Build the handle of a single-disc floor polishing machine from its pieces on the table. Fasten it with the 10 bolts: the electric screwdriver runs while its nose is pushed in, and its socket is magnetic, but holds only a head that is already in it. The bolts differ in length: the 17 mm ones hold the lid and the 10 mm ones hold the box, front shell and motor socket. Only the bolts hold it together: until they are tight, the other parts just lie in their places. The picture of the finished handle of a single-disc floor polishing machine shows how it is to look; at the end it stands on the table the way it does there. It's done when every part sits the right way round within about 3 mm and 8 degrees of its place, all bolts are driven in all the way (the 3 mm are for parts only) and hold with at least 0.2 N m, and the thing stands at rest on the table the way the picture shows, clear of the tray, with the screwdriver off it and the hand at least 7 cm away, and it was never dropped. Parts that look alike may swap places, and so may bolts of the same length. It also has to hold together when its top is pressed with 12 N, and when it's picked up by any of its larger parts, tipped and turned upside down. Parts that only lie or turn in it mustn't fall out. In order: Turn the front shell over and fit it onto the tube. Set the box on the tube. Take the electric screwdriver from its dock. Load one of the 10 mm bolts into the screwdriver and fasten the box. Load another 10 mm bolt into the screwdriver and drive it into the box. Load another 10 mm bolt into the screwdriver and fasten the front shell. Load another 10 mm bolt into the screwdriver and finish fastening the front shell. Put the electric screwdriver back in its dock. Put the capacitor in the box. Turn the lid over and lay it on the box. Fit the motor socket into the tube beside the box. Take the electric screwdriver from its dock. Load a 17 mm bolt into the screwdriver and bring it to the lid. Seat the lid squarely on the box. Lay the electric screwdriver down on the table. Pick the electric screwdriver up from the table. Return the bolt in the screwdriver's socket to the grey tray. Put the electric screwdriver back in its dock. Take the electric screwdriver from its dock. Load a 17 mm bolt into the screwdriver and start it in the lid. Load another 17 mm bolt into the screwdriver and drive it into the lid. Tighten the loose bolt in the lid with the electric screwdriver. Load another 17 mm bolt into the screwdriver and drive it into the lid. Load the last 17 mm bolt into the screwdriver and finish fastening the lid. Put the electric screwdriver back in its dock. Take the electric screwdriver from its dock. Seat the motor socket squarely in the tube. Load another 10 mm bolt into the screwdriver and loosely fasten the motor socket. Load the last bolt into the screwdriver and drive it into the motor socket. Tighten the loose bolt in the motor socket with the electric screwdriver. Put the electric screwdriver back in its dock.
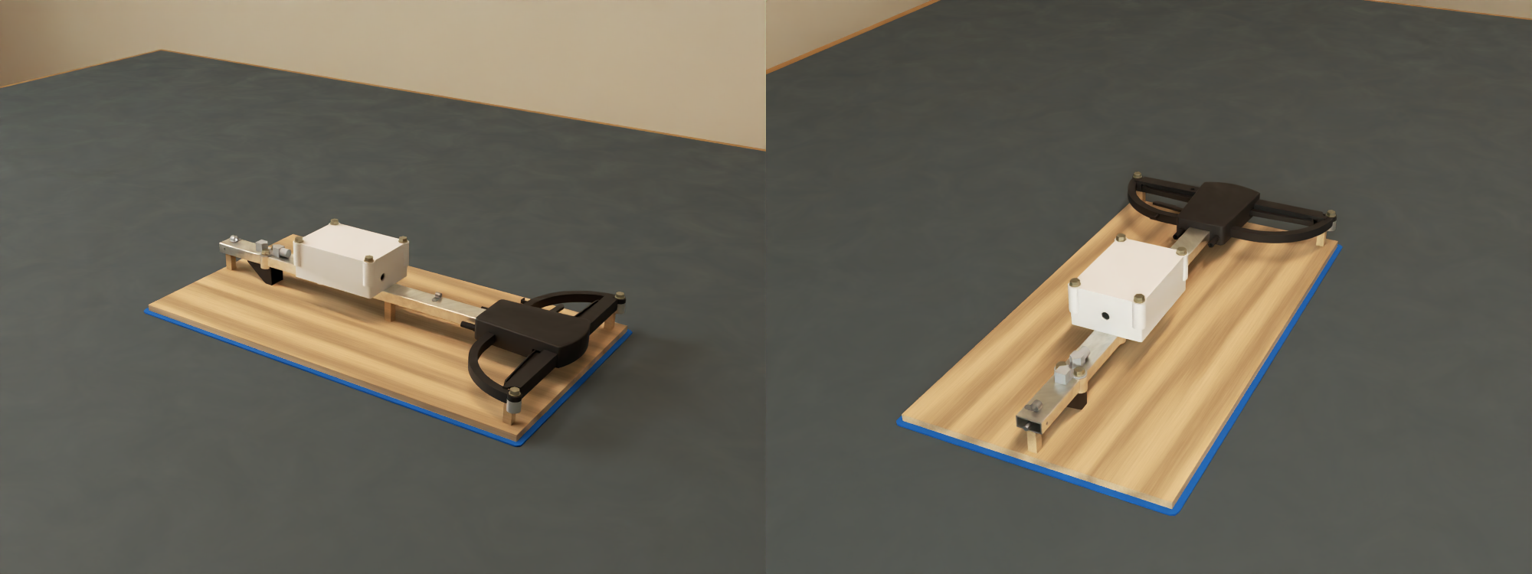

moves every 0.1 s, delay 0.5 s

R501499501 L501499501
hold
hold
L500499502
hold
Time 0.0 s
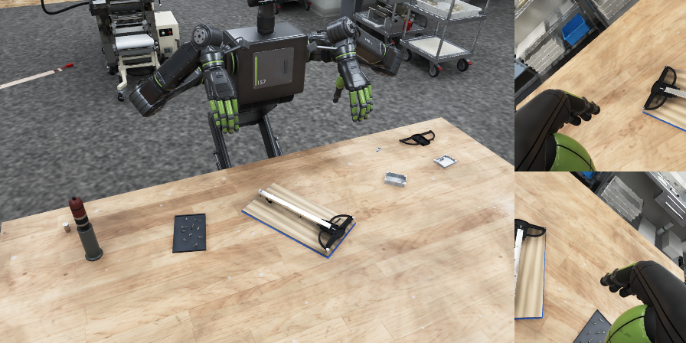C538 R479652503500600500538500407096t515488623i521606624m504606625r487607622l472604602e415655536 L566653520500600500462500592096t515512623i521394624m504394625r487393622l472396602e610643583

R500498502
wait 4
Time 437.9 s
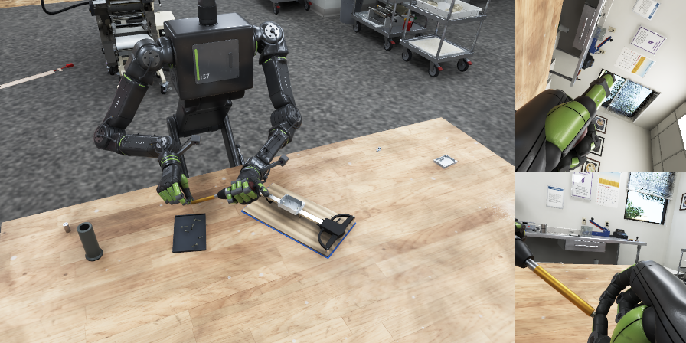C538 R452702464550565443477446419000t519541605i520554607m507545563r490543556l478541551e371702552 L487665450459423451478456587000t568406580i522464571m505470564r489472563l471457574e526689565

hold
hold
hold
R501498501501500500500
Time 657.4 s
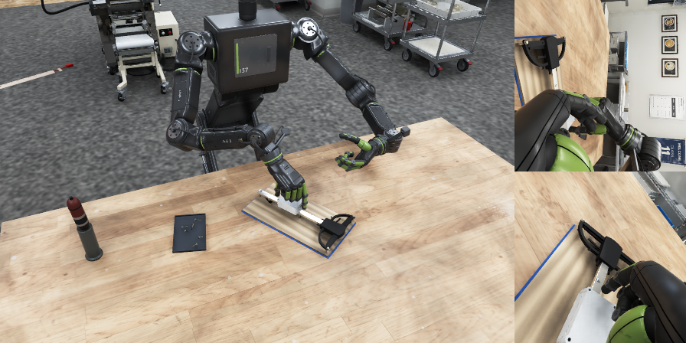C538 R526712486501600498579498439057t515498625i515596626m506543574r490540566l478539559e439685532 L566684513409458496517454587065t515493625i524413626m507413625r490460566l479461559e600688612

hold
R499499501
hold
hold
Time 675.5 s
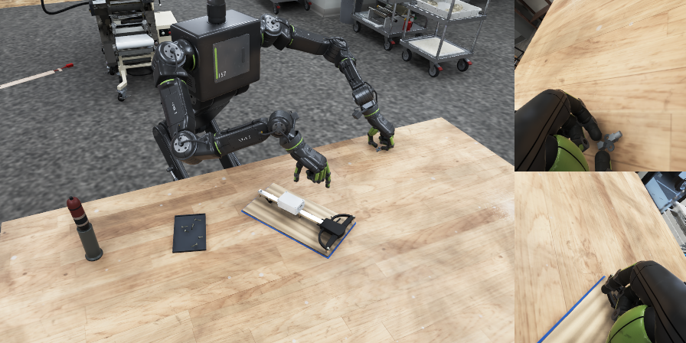C538 R543704496502600498595498469057t515498625i515596626m506543574r490541566l478539559e447682508 L619730577501600500414500552004t518467606i518439608m506457574r490460566l479461559e581665664

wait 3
Li499500500
hold
Lt500495500i501505500
hold
hold
Li500505500
L498500500t500502499i500501499
Lt500500498i500503498m500500497r500500498l500499498
Lt500499498r500500497l500500497
L499499500t500497499m500500497r500500497
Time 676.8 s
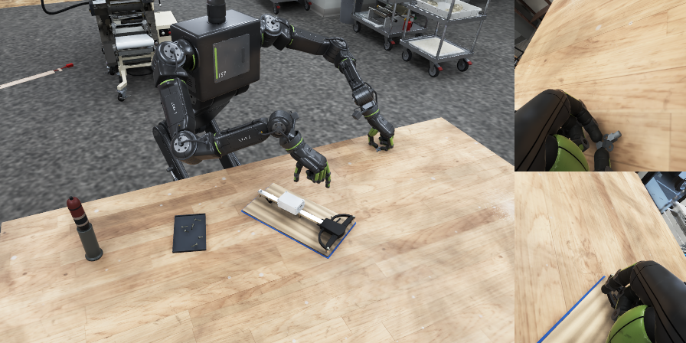C538 R543704496502600498595498469057t515498625i515596626m506543574r490541566l478539559e447682508 L619730577501600500414500552000t518463606i519443608m506457574r490460566l479461559e581665664

Li500502500m500500497r500500497l500500498
L499498500m500500497r500500497l500500498
Lm500500497r500500497l500499498
L499498500t501497499i501503499m500500497r500500497l500499498
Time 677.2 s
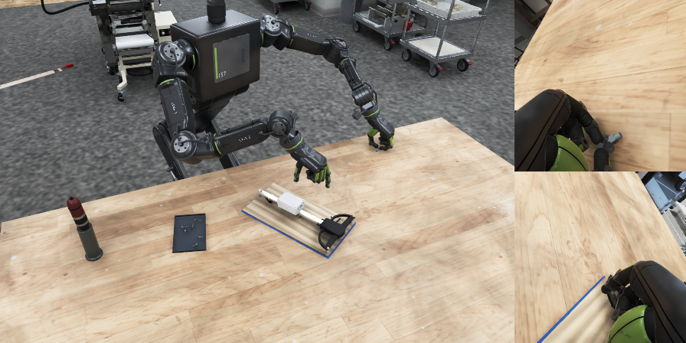C538 R543704496502600498595498469057t515498625i515596626m506543574r490541566l478539559e447682508 L618731577501600500414500552000t518464605i519445607m507457573r490460565l479461558e581665664

Lm500500497r500499498l500499498
L499497500r500499498l500499498
L499494500t500497499m500499498
L500491500r500499499
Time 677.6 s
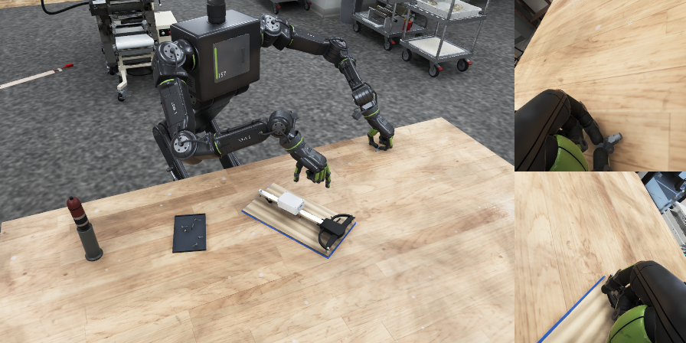C538 R543704496502600498595498469057t515498625i515596626m506543574r490541566l478539559e447682508 L618730577500600500415500552000t518464605i519445607m507457569r490460561l479461555e581665664

L500486500e503492501
L499479500i500503499
L499476500
L499479500i500504498
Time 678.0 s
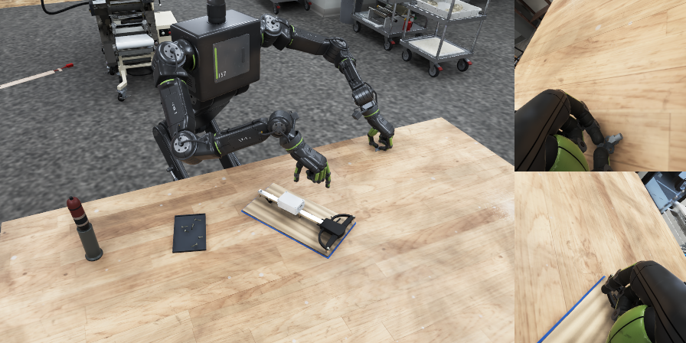C538 R543704496502600498595498469057t515498625i515596626m506543574r490541566l478539559e447682508 L618730577500600500414500552000t518463606i519445607m507457566r490459558l479459553e581665664

L499486500t501496499
L499493500
hold
hold
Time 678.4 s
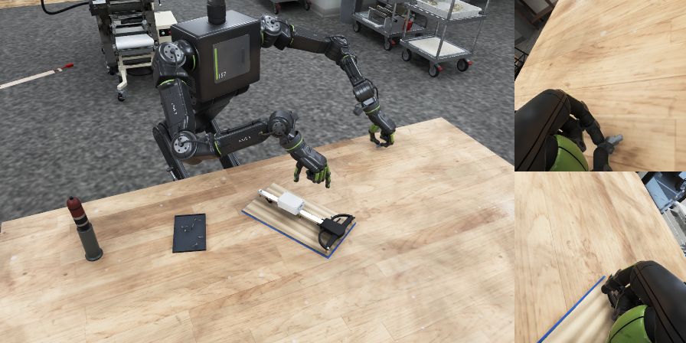C538 R543704496502600498595498469057t515498625i515596626m506543574r490541566l478539559e447682508 L619722577501600500415500552000t518463606i519445608m507456565r490458558l479459552e582661665

hold
hold
hold
hold
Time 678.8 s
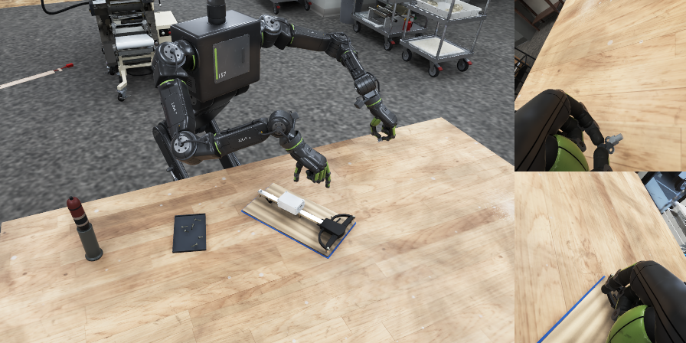C538 R543704496502600498595498469057t515498625i515596626m506543574r490541566l478539559e447682508 L619719577501600500414500552000t518463606i519445608m507456565r490458558l479459552e582660665

hold
hold
hold
hold
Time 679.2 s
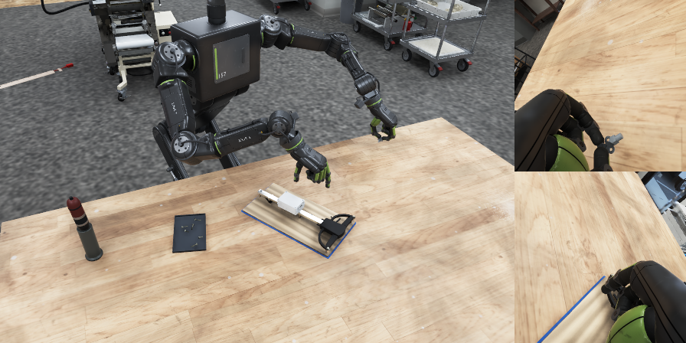C538 R543704496502600498595498469057t515498625i515596626m506543574r490541566l478539559e447682508 L619719577501600500414500552000t518463606i519445608m507456565r490458558l479459552e582660665

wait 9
L499497500
L499495500
L499490500
L499482501
L499474500
L499469499
L498469499
L499475500
L498484500
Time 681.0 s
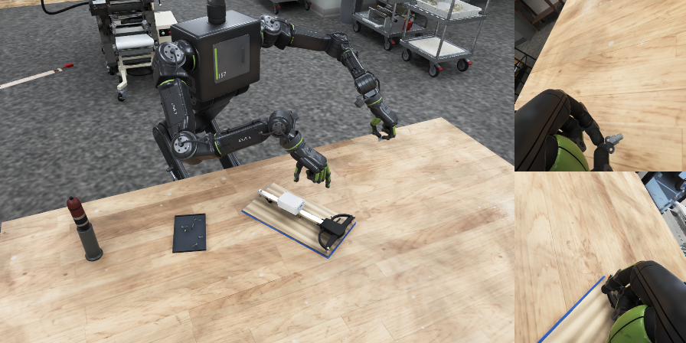C538 R543704496502600498595498469057t515498625i515596626m506543574r490541566l478539559e447682508 L619715577501600500414500552000t518463606i519445608m507456565r490458558l479459552e582659665

L499492500
Lt500497499
hold
L498498500
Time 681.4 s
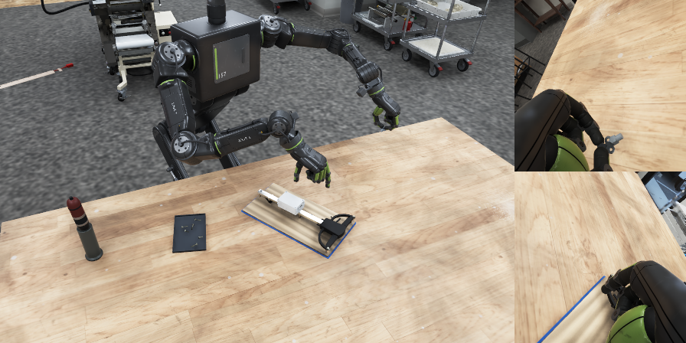C538 R543704496502600498595498469057t515498625i515596626m506543574r490541566l478539559e447682508 L619704577501600500414500552000t518463606i519445608m507456565r490458558l479459552e583656666

hold
B499497495
B497488481
B494477464
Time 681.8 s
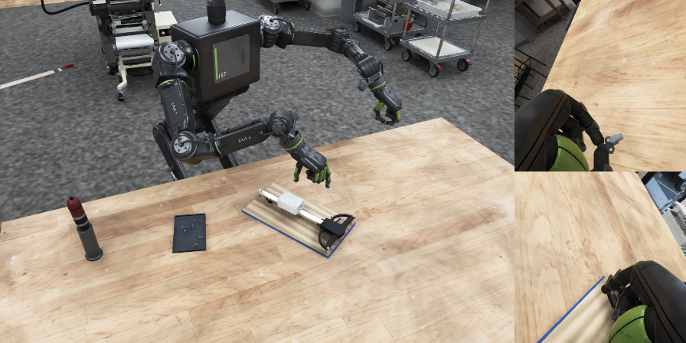C538 R543704496502600498595498469057t515498625i515596626m506543574r490541566l478539559e447682508 L619702577501600500414500552000t518463606i519445608m507456565r490458558l479459552e583655666

B491468449
B488461439
B487458434
B488460436
